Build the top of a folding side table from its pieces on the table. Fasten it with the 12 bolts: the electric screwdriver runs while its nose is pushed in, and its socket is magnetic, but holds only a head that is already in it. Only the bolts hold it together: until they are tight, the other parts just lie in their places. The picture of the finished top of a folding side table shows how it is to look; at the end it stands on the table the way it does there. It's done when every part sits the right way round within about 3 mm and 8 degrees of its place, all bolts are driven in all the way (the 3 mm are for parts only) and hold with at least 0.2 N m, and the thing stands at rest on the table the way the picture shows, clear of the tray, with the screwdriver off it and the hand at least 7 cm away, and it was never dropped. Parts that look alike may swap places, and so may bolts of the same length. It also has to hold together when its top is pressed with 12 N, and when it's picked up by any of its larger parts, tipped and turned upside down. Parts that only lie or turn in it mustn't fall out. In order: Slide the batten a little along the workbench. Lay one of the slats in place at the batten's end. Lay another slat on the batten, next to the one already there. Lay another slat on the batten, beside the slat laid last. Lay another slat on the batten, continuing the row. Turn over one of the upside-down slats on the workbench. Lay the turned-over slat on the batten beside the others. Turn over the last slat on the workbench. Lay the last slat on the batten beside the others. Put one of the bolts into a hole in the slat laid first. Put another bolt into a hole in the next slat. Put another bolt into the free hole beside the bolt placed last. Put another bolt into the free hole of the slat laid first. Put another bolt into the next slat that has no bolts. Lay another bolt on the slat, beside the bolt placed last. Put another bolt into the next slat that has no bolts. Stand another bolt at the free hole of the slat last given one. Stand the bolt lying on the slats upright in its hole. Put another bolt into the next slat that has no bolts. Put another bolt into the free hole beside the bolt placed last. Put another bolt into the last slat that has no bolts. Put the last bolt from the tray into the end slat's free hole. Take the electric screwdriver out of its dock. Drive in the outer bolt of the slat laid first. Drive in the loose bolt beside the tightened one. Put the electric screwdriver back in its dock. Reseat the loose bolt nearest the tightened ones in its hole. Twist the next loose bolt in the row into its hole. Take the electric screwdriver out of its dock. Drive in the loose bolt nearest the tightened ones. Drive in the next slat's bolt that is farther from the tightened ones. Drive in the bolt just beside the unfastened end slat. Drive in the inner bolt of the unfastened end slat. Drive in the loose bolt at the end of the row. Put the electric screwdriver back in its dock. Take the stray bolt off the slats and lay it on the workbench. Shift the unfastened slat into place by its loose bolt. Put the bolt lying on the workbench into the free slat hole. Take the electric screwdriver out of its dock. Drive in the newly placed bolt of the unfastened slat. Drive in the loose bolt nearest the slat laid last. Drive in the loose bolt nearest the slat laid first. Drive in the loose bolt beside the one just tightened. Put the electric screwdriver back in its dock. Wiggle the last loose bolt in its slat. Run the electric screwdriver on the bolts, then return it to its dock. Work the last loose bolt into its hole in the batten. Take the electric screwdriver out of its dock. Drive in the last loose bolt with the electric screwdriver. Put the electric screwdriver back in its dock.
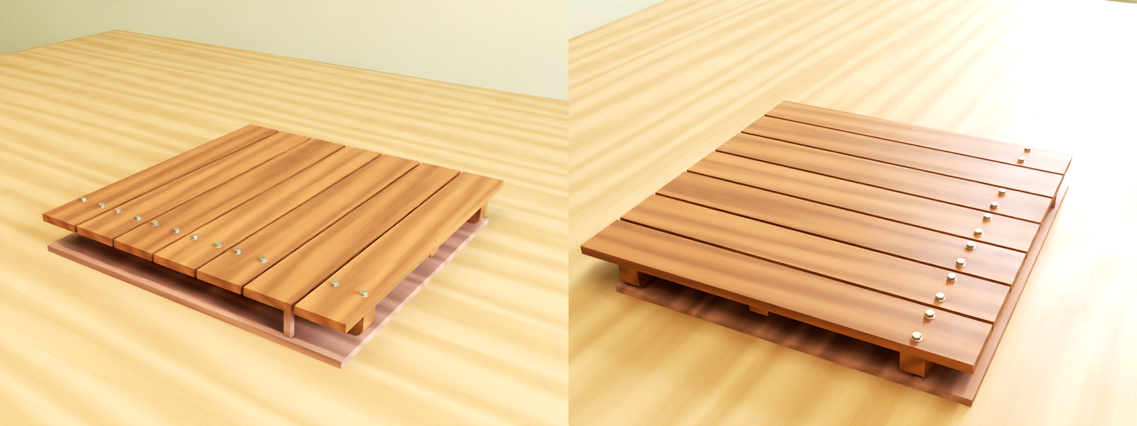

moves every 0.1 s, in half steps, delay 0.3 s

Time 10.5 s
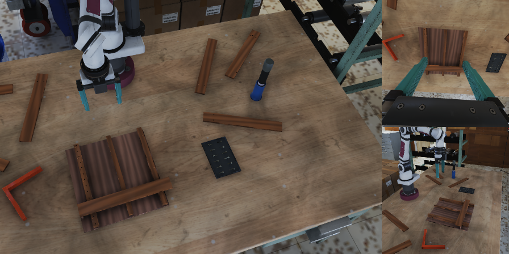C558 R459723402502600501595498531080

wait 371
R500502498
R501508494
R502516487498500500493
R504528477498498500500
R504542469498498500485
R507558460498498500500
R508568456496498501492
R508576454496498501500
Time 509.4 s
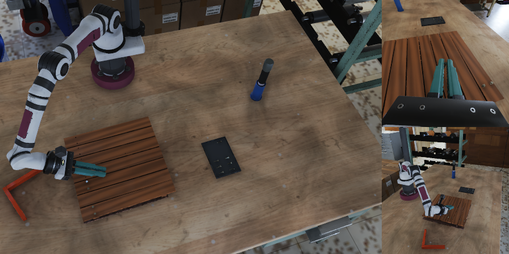C558 R452778375591541498496504400006

R478518500497510494500
R490516500
R498512498
R500508500
hold
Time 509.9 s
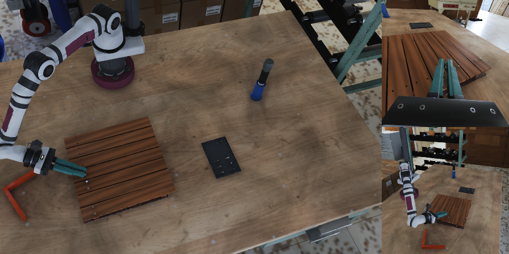C558 R441783376594529482481499402006

hold
hold
hold
hold
hold
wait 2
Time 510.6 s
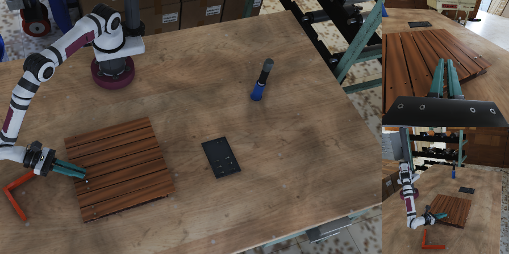C558 R441784376594530482481499402006

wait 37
R500504500498500500500
R498510502
R498510502
R500506500
hold
R500504500
R500504500
R502504500
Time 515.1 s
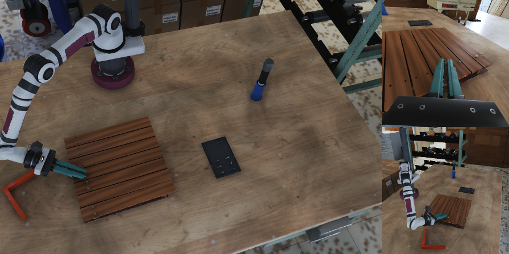C558 R440786376594530481481498402006

R502504500
R502506500
R500504500
hold
hold
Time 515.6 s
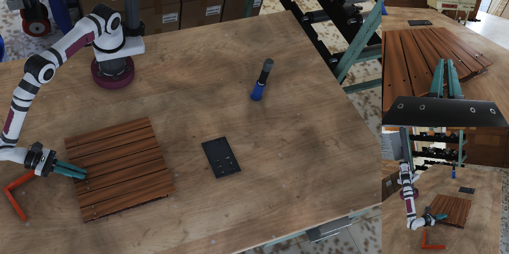C558 R441787376594530481481498402006

hold
hold
R500500500500500500514
R500502500500500500506
hold
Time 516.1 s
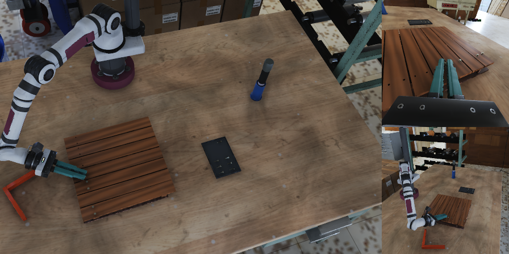C558 R441787376594530481481498402006

hold
hold
hold
hold
hold
